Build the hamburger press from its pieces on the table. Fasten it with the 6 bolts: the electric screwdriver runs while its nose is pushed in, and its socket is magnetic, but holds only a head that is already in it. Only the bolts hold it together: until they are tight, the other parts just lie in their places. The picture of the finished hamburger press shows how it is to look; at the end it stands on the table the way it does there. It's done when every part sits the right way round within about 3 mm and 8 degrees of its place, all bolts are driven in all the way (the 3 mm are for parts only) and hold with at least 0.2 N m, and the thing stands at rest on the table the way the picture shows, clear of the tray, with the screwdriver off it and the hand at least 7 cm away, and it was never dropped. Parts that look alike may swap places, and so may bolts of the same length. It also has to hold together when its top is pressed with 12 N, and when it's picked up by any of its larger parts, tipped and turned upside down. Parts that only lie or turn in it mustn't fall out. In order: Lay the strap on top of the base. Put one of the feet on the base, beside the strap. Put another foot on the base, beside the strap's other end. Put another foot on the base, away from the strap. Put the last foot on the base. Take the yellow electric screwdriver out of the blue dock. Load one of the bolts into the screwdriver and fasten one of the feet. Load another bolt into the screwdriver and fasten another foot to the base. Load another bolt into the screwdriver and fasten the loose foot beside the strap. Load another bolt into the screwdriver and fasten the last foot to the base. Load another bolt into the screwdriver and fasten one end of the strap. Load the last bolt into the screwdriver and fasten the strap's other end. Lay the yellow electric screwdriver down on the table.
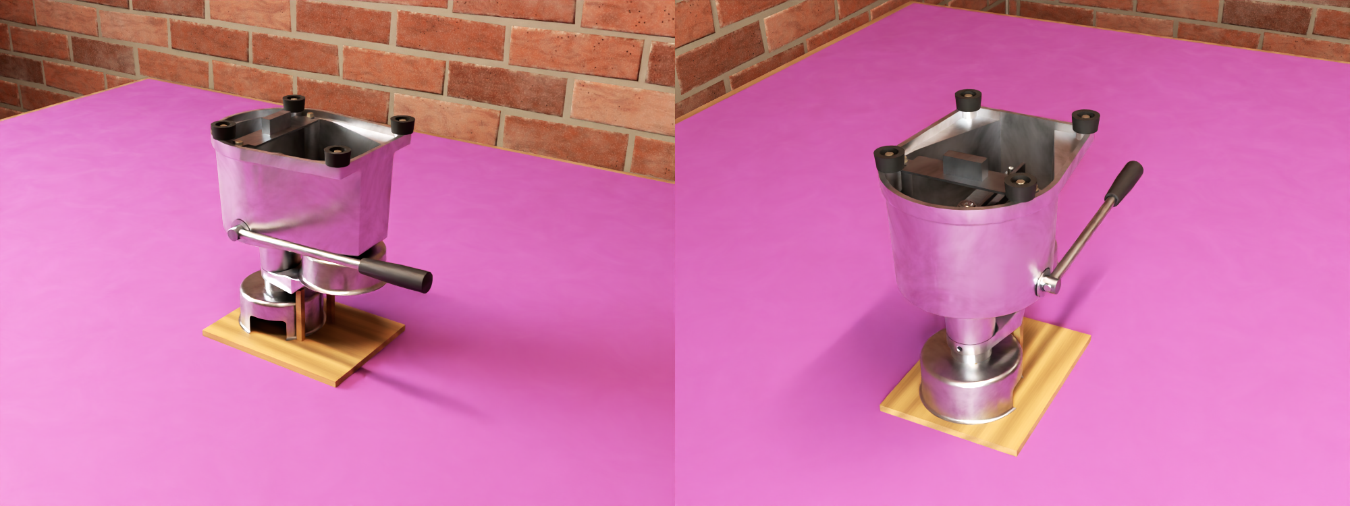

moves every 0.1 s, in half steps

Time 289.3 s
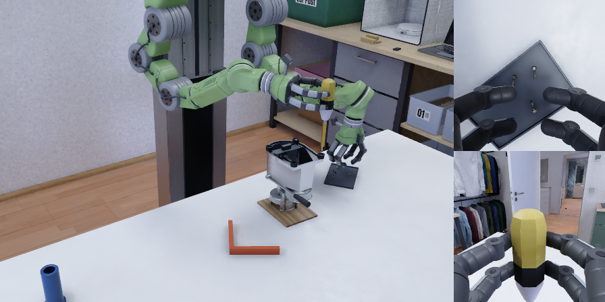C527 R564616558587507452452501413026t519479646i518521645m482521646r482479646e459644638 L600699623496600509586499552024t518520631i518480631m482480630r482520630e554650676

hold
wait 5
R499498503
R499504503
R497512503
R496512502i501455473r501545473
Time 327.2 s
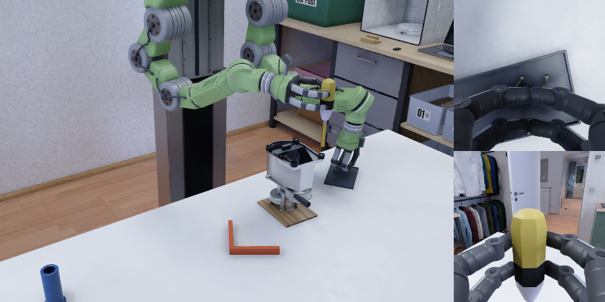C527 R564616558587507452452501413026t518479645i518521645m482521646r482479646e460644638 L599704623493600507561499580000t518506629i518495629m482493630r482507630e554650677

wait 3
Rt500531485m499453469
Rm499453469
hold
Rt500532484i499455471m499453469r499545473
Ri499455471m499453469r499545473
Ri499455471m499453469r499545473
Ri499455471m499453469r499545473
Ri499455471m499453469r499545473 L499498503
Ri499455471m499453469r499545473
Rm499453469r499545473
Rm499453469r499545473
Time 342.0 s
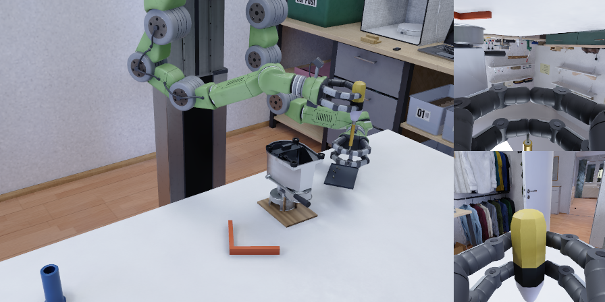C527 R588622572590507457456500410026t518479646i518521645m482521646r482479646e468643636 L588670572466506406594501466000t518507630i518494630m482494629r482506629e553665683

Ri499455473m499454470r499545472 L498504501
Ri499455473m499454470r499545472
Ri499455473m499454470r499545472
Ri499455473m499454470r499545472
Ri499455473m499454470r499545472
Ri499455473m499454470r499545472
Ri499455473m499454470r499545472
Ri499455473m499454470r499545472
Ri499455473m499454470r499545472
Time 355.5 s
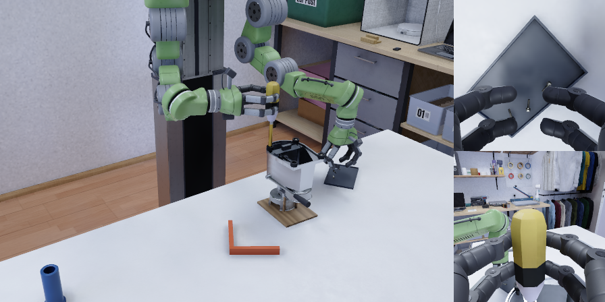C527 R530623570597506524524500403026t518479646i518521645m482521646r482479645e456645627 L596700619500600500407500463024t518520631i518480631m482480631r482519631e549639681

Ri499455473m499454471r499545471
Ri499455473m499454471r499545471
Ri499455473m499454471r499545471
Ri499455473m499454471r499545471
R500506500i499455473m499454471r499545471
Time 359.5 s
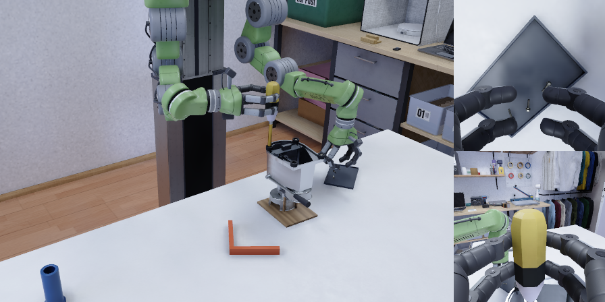C527 R530623570597506524524500403026t518479646i518521645m482521646r482479645e456645627 L596700619500600500407500463024t518520631i518480631m482480631r482519631e549639681

Ri499455473m499454471r499545471
Ri499455473m499454471r499545471
Ri499455473m499454471r499545471
Ri499455473m499454471r499545471
Ri499455473m499454471r499545471
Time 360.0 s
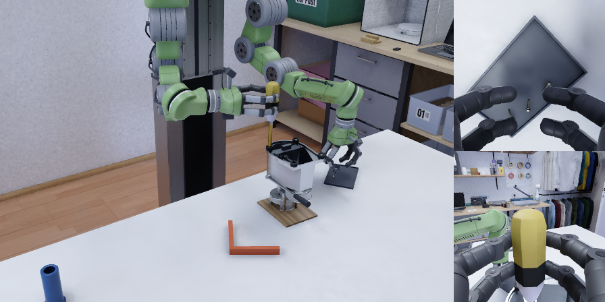C527 R530623570597506524524500403026t518479646i518521645m482521646r482479645e456645627 L596700619500600500407500463024t518520631i518480631m482480631r482519631e549639681

R499506503i499456473m499454471r499545471
R497506503i499455473m499454471r499545471
Ri499456473m499454471r499545471
R497506503i499455473m499454471r499545471
R496504502i499456473m499454471r499545471
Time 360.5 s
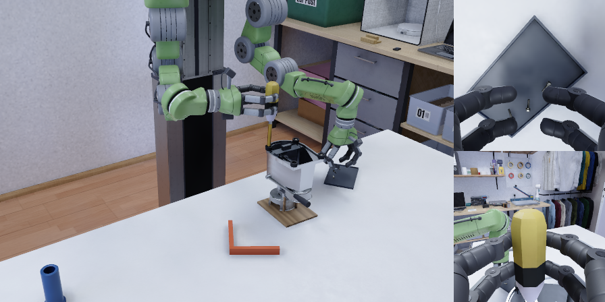C527 R529623570597506524524500403026t518479646i518521645m482521646r482479645e456645627 L596700619500600500407500463024t518520631i518480631m482480631r482519631e549639681

Ri499455473m499454471r499545471
R497504499i499455473m499454471r499545471
R499506498i499455473m499454471r499545471
Ri499455473m499454471r499545471
R502506499i499455473m499454471r499545471
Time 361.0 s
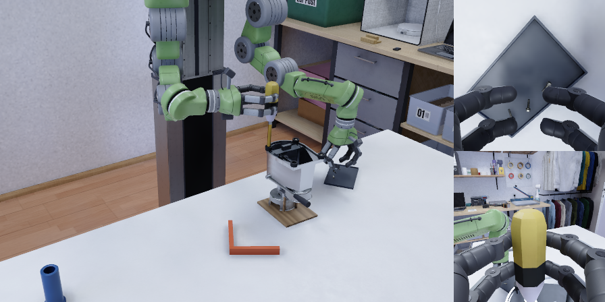C527 R529623570597506524524500403026t518479646i518521645m482521646r482479645e456645627 L596700619500600500407500463024t518520631i518480631m482480631r482519631e549639681

Ri499455473m499454471r499545471
R501504502i499455473m499454471r499545471
R502504504i499455473m499454471r499545471
Ri499455473m499454471r499545471
R500506504i499455473m499454471r499545472
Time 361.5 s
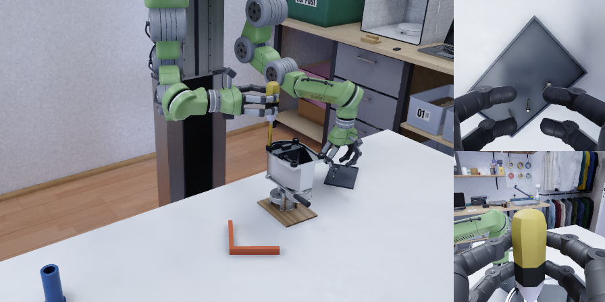C527 R530623570597506524524500403026t518479646i518521645m482521646r482479645e456645627 L596700619500600500407500463024t518520631i518480631m482480631r482519631e549639681

Ri499455473m499454471r499545472
R497506503i499455473m499454471r499545471
Ri499455473m499454471r499545471
R496504502i499455473m499454471r499545471
Ri499455473m499454471r499545472
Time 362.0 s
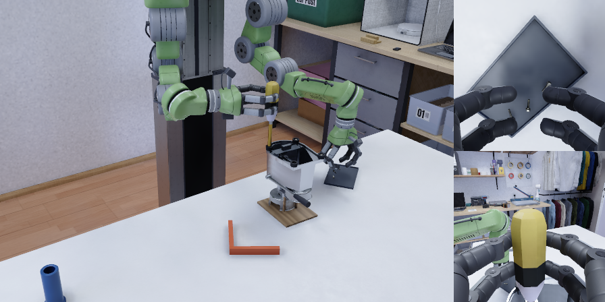C527 R529623570597506524524500403026t518479646i518521645m482521646r482479645e456645627 L596700619500600500407500463024t518520631i518480631m482480631r482519631e549639681

R498504501i499455473m499454471r499545472
R499504498i499455473m499454471r499545472
Ri499455473m499454471r499545471
Ri499455473m499454471r499545471
Ri499455473m499454470r499545471
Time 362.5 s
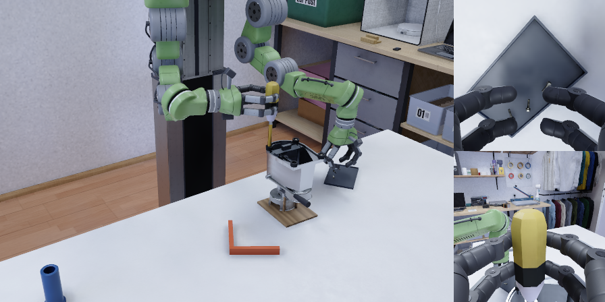C527 R529623570597506524524501403026t518479646i518521645m482521646r482479645e456645627 L596700619500600500407500463024t518520631i518480631m482480631r482519631e549639681

Ri499455473m499454470r499545471
Ri499455473m499454471r499545472
Ri499455473m499454471r499545472
Ri499455473m499454471r499545471
Ri499455473m499454471r499545472
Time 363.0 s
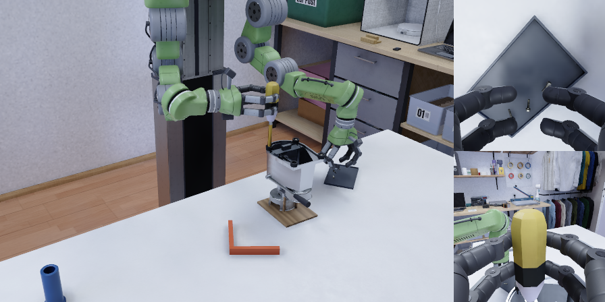C527 R529623570597506524524501403026t518479646i518521645m482521646r482479645e456645627 L596700619500600500407500463024t518520631i518480631m482480631r482519631e549639681

Ri499455473m499454471r499545472
Ri499455473m499454471r499545472
Ri499455473m499454470r499545471
R499504503i499455473m499454470r499545471
R501506502i499455473m499454471r499545472
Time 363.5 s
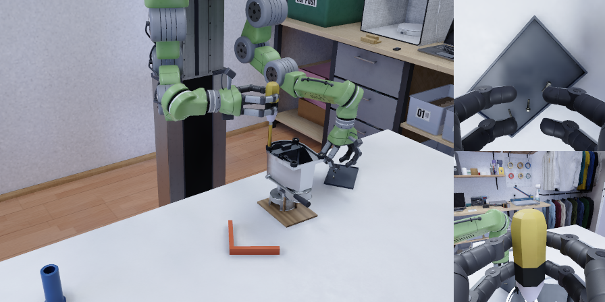C527 R529623570597506524524501403026t518479646i518521645m482521646r482479645e456645627 L596700619500600500407500463024t518520631i518480631m482480631r482519631e549639681

R500506500i499455473m499454471r499545472
Ri499455473m499454471r499545472
Ri499455473m499454471r499545472
Ri499455473m499454471r499545472
Ri499455473m499454470r499545471
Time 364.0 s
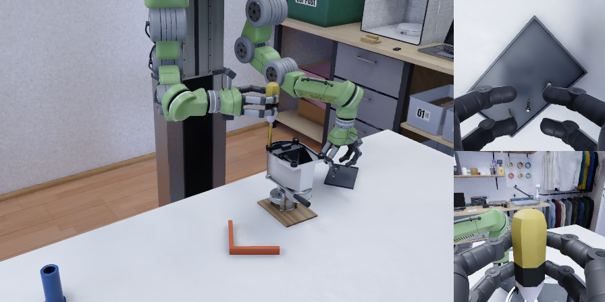C527 R530623570597506524524501403026t518479646i518521645m482521646r482479645e456645627 L596700619500600500407500463024t518520631i518480631m482480631r482519631e549639681

Ri499455473m499454471r499545472
Ri499455473m499454471r499545472
Ri499455473m499454471r499545472
Ri499455473m499454471r499545472
Ri499455473m499454471r499545472
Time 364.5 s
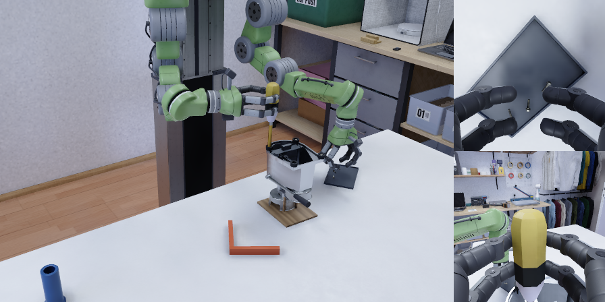C527 R530623570597506524524501403026t518479646i518521645m482521646r482479645e456645627 L596700619500600500407500463024t518520631i518480631m482480631r482519631e549639681

Ri499455473m499454471r499545472
Ri499455473m499454471r499545472
Ri499455473m499454471r499545472
Ri499455473m499454471r499545472
Ri499455473m499454471r499545472
Ri499455473m499454471r499545472
Ri499455473m499454471r499545472
Ri499455473m499454471r499545472
Ri499455473m499454471r499545472
Ri499455473m499454471r499545472
Ri499455473m499454471r499545472
Ri499455473m499454471r499545472
Ri499455473m499454471r499545472
R498504501i499455473m499454471r499545472
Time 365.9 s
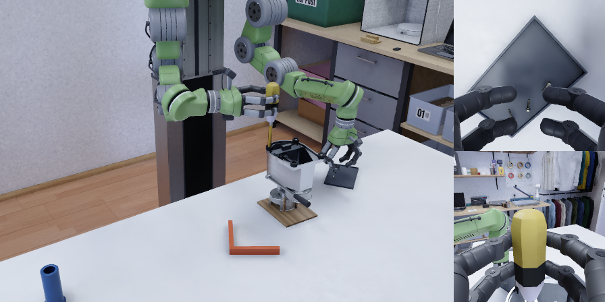C527 R530623570597506524524501403026t518479646i518521645m482521646r482479645e456645627 L596700619500600500407500463024t518520631i518480631m482480631r482519631e549639681

R498506501i499455473m499454471r499545472
R498508501i499455473m499454471r499545472
Ri499455473m499454470r499545471
Ri499455473m499454471r499545472
Ri499455473m499454471r499545472
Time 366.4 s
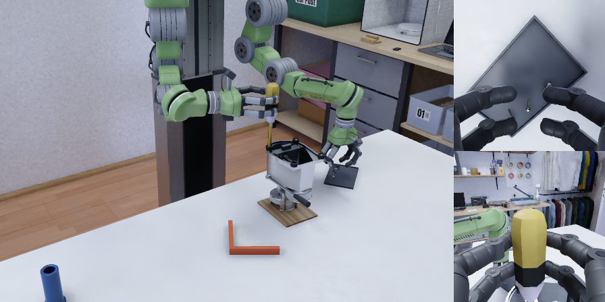C527 R529624570597506524524501403026t519479646i518521645m482521646r482479645e456645627 L596700619500600500407500463024t518520631i518480631m482480631r482519631e549639681

Ri499455473m499454471r499545472
Ri499455473m499454471r499545472
R499506503i499455473m499454471r499545472
Ri499455473m499454471r499545472
Ri499455473m499454471r499545472
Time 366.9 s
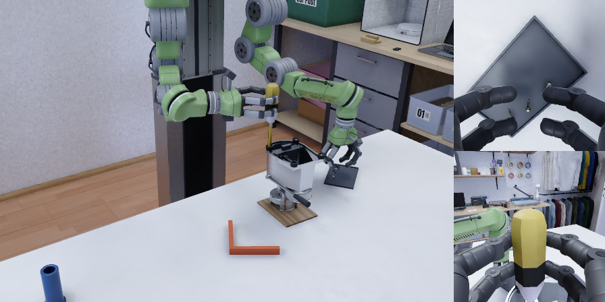C527 R530624570597506524524501403026t518479646i518521645m482521646r482479645e456645627 L596700619500600500407500463024t518520631i518480631m482480631r482519631e549639681

R500506500i499455473m499454471r499545472
Ri499455473m499454471r499545472
Ri499455473m499454471r499545472
Ri499455473m499454471r499545472
R498506501i499455473m499454471r499545472
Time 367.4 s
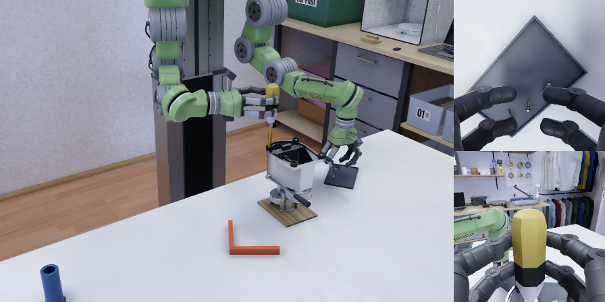C527 R530624570597506524524501403026t519479646i518521645m482521646r482479645e456645627 L596700619500600500407500463024t518520631i518480631m482480631r482519631e549639681

Ri499455473m499454471r499545472
Ri499455473m499454471r499545472
Rt500530485i499453470m499452468r499543474
Ri499452470m499451468r499543474
Ri499452470m499451468r499543474
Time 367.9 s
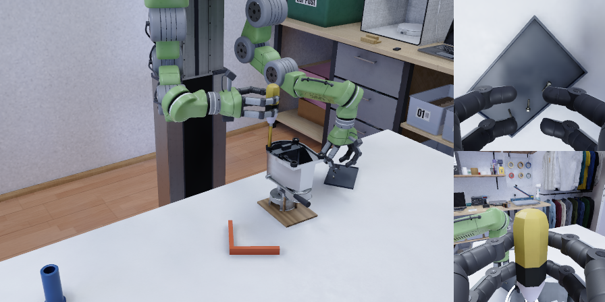C527 R530624570597506524524501403026t519480645i518522646m482522647r482480645e456645627 L596700619500600500407500463024t518520631i518480631m482480631r482519631e549639680

Ri499453470m499452468r499543473
Ri499453470m499452468r499543473
R500506500i499453470m499452468r499543473
Ri499453471m499452469r499543474
Ri499453471m499452469r499544474
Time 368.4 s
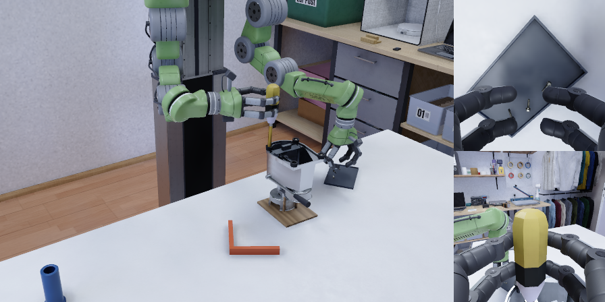C527 R530624570597506524524501403026t519480645i518522646m482522646r482479645e456645627 L596700619500600500407500463024t518520631i518480631m482480631r482519631e549639680

R498506501i499453471m499452469r499544474
Rm499452468r499544473
Rm499452468r499544473
Rm499452468r499544473
Ri499453470m499452468r499544473
Ri499453470m499452468r499544473
Ri499453470m499452468r499544473
Rm499452468r499544473
Rm499452468r499544473
R498502501m499452468r499544473
R498498501i499453470m499452468r499544473
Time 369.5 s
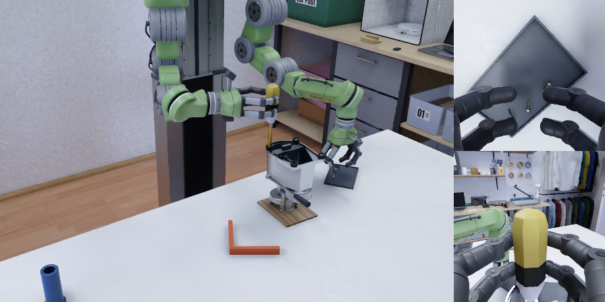C527 R530624570597506524524501403026t519480645i518522646m482522646r482479645e456645627 L596700619500600500407500463024t518520631i518480631m482480631r482519631e549639680

R498494501i499453470m499452468r499544473
R500492500m499452468
R498490501i499454471m499452468r499544474
R499486503i499453471m499452468r499544474
R497482503m499452468r499544474
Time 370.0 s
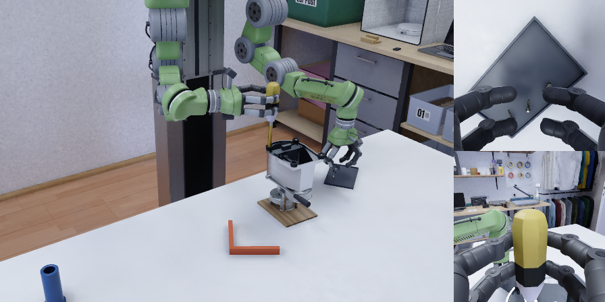C527 R530622570597507524524501403026t519480645i518522646m482522646r482479645e456645627 L596700619500600500407500463024t518520631i518480631m482480631r482519631e549639681

R497482503m499452468r499544473
R499486503m499452468r499544473
R499486503m499452468r499544473
R499486503m499452468r499544473
R499486503i499454470m499452468r499544473
